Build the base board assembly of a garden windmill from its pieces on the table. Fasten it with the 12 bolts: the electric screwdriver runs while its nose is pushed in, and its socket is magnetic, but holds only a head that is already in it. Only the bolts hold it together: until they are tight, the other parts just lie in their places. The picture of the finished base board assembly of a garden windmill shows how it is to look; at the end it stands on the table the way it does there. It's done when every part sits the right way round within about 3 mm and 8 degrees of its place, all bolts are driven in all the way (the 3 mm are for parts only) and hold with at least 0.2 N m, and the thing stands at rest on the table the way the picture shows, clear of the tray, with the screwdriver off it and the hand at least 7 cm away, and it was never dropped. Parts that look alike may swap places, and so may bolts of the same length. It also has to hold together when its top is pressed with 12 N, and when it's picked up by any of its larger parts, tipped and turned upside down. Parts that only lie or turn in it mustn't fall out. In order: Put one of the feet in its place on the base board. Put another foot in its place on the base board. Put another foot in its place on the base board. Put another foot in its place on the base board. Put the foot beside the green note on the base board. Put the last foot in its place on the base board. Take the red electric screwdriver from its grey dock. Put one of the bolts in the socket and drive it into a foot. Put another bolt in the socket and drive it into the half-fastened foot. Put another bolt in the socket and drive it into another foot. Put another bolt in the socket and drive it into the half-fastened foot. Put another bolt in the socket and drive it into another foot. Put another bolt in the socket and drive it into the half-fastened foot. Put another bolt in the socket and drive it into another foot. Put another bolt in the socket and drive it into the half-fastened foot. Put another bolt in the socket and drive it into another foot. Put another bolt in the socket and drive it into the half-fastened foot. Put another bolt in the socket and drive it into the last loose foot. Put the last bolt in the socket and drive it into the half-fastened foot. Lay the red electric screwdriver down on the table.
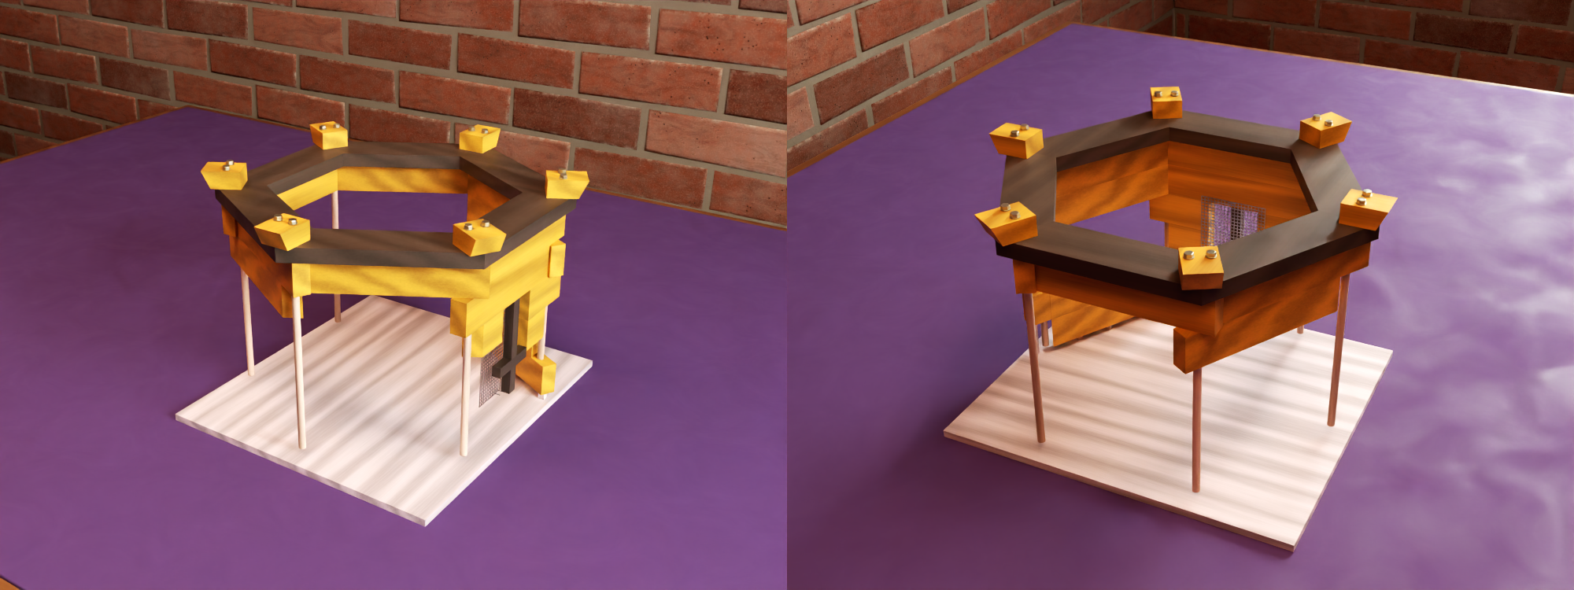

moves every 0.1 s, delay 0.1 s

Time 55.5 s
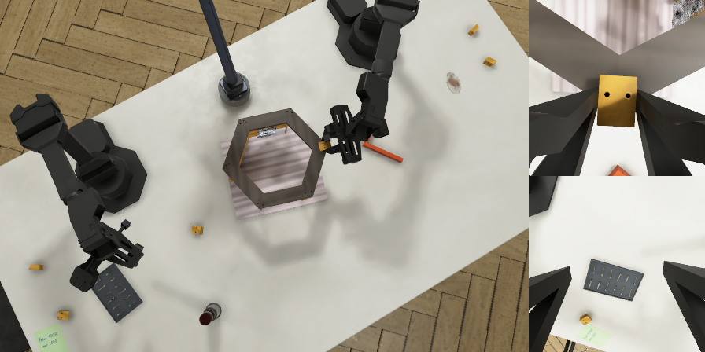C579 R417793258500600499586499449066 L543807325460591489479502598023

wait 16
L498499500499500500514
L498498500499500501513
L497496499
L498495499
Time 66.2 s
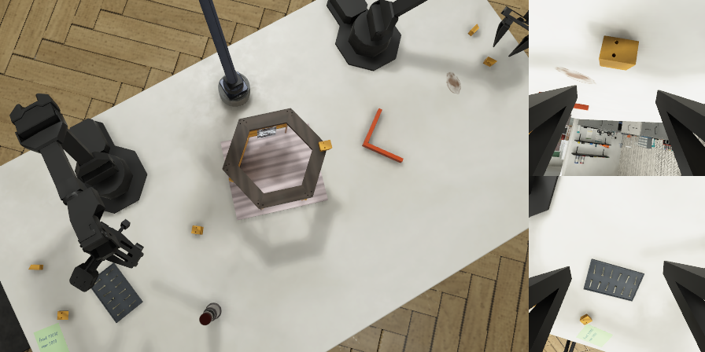C579 R417793258500600499586499449066 L692844415460564435587504451056

hold
hold
hold
hold
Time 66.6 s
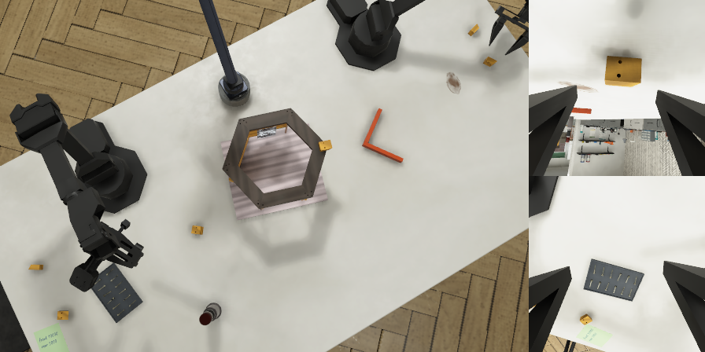C579 R417793258500600499586499449066 L691847416462563432587498450056

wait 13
L503492497
L501503493498500497500
L499511488498499497493
L497513483498499497500
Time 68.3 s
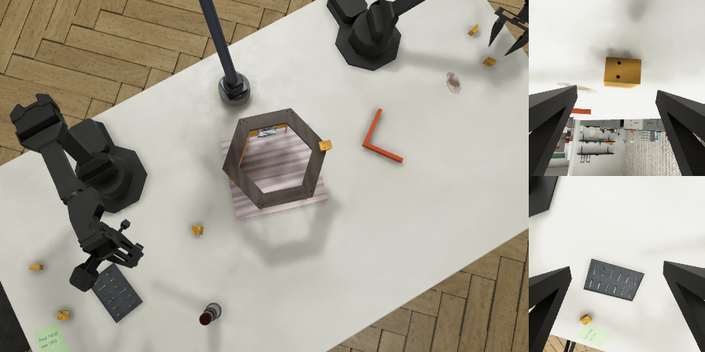C579 R417793258500600499586499449066 L691848416463563432587497450056

L496512482499499497490
L496506483
L498501487
L500496492500500497500
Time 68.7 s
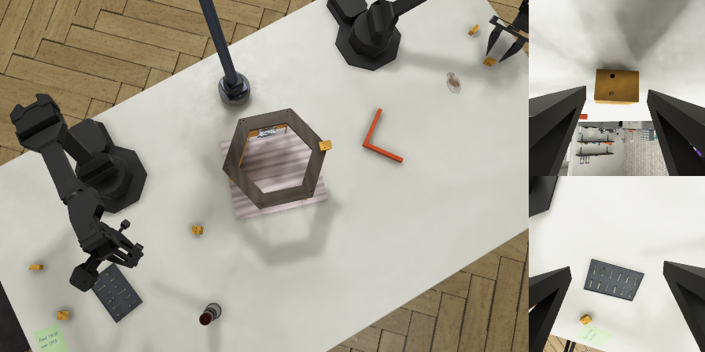C579 R417793258500600499586499449066 L689853411464563431587495451044

hold
hold
L503491499499500497460
L503490499499500497460
